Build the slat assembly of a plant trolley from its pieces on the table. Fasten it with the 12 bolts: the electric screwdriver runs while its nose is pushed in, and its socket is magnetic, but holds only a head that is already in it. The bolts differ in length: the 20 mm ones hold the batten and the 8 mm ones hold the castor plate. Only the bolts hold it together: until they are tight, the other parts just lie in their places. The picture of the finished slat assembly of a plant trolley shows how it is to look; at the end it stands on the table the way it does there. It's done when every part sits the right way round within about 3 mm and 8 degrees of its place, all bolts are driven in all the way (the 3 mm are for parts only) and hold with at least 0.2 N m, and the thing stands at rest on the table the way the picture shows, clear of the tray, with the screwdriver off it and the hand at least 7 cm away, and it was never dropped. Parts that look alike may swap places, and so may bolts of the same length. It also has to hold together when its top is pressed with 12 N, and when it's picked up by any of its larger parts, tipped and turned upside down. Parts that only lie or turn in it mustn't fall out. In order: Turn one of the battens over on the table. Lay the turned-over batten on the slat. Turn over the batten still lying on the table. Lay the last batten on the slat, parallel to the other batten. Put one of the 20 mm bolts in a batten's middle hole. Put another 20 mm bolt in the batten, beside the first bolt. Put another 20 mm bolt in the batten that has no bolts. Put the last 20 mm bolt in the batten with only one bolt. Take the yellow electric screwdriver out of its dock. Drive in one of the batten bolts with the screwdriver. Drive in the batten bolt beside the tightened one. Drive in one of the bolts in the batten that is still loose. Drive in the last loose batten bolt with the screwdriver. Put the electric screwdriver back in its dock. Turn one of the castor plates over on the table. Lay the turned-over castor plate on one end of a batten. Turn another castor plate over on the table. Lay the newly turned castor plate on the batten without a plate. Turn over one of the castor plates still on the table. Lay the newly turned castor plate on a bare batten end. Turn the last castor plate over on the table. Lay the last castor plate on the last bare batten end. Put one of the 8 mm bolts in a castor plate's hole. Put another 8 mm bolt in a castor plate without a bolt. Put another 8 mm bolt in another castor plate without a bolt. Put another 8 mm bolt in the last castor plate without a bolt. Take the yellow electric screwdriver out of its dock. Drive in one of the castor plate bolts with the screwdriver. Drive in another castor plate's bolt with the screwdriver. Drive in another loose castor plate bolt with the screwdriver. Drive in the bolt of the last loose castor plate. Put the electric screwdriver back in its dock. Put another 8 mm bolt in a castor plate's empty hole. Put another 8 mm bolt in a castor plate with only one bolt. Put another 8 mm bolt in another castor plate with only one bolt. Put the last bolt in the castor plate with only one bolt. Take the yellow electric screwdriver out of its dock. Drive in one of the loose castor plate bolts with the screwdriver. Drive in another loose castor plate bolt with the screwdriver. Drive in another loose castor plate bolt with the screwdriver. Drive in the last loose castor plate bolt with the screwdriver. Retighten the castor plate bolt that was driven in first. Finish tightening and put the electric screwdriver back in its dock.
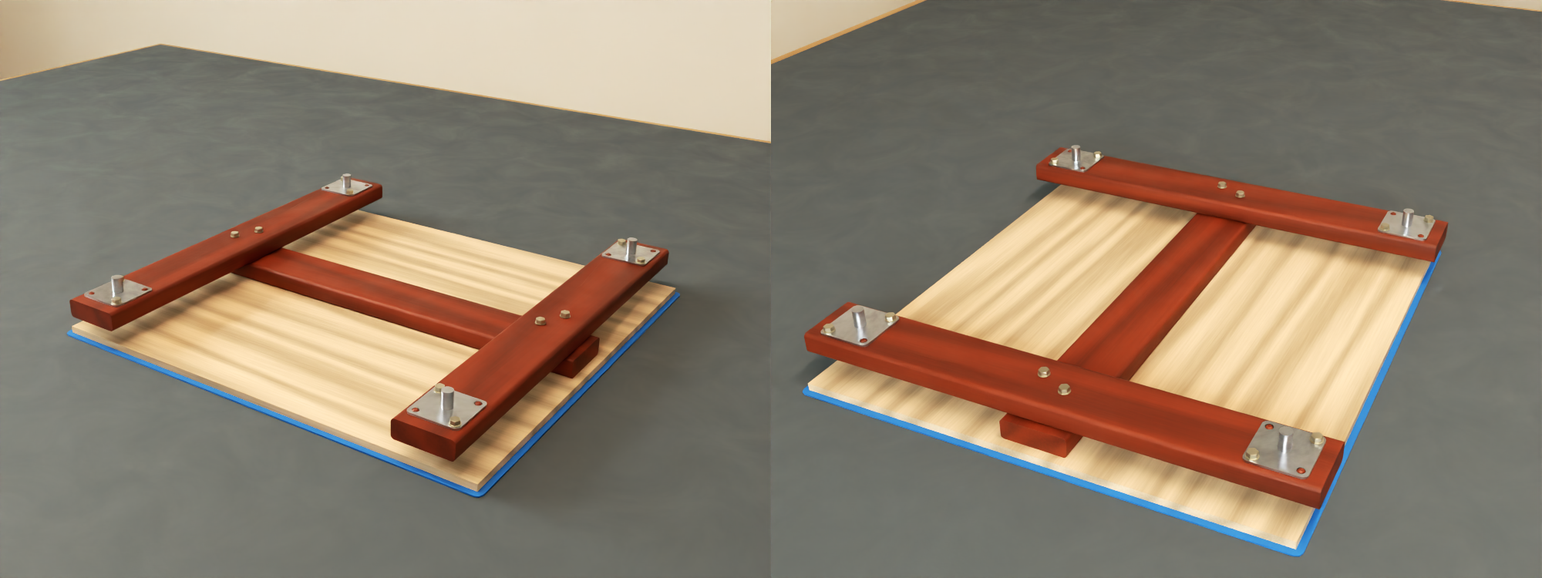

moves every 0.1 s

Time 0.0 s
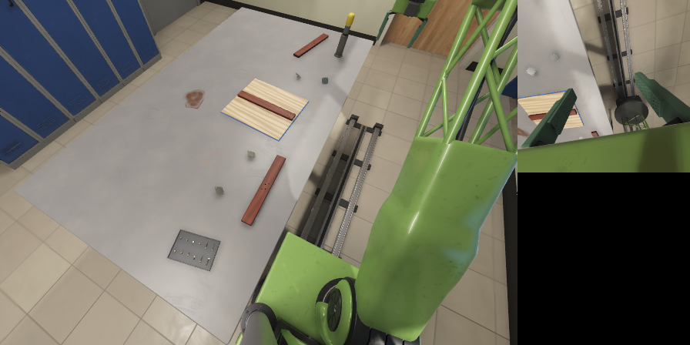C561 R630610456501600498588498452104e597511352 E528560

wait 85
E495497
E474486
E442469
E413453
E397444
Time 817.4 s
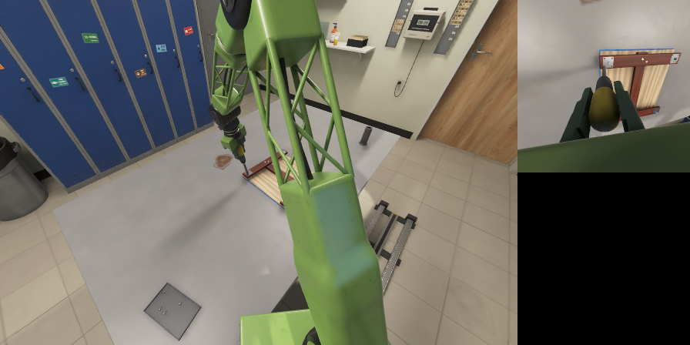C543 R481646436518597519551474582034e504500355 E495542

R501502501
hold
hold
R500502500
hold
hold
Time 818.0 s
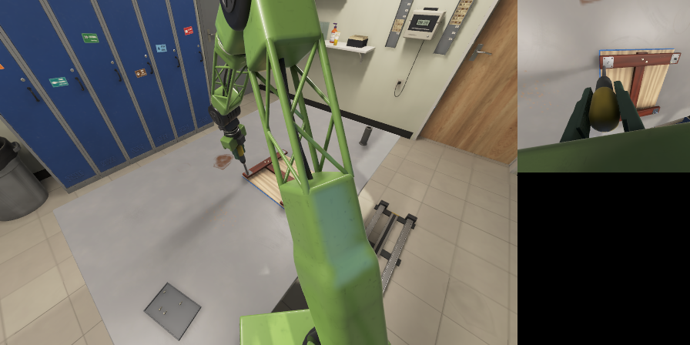C543 R481646436518596519551474582034e504500355 E495542

hold
hold
R502501501499500500500
R502500502498500501500
R503500503498500502500
R503500503498500502500
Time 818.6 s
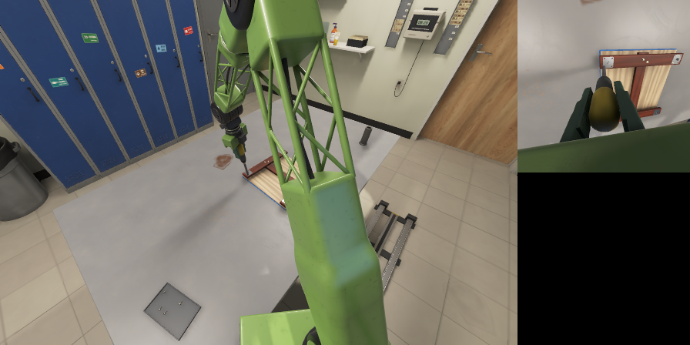C543 R482645436515597517551478583034e505500356 E495542

R503499503498500502500
R503499503498500503500
R504499502498500503500
R503499502498500503500
R503500502498500502500
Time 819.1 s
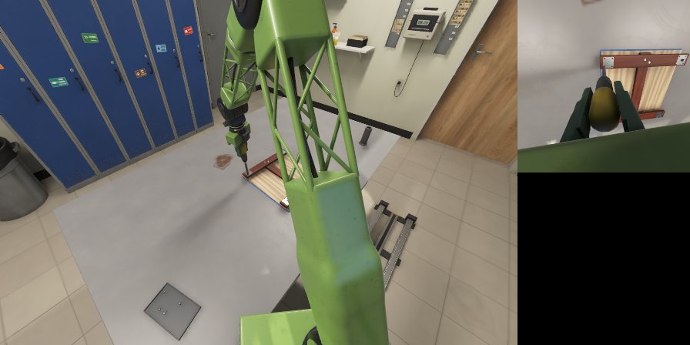C543 R484645438510599513552484584034e508500357 E495542

R503500503497500502500
R503500503497500503500
R503500503498500503500
R503500502498500502500
R502500502498500502500
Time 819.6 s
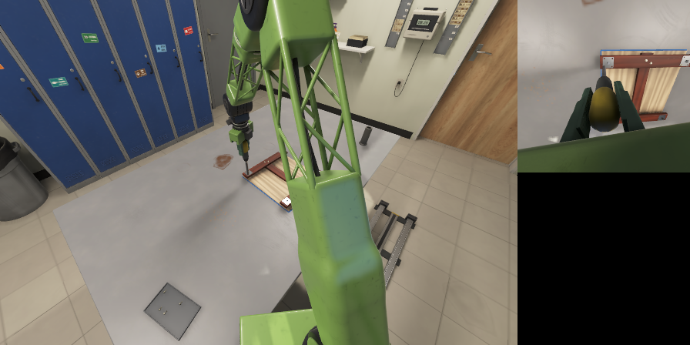C543 R485645439506599508553490584034e511501359 E495542

R503500502498500503500
R503501502497500503500
R503501503497500503500
R503501503497500503500
R503501502497500503500
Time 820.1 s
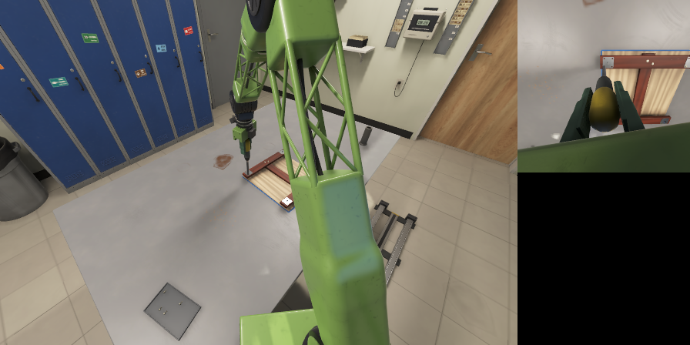C543 R487645441501600504553496585034e514502361 E495542

R503501502498500503500
hold
R500501500499500501500
hold
hold
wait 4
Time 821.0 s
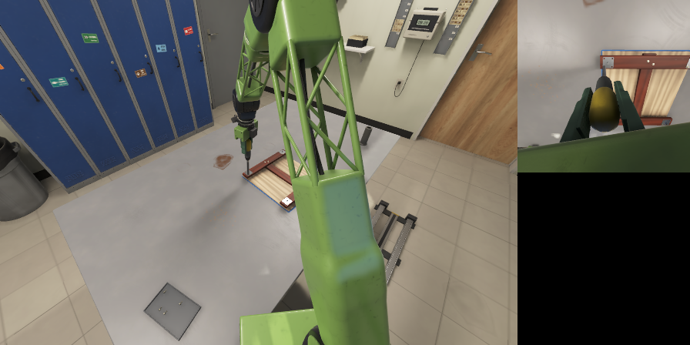C543 R488645442499600503553498585034e515502362 E495542

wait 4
R499502499
R499503499
hold
hold
hold
R500503499
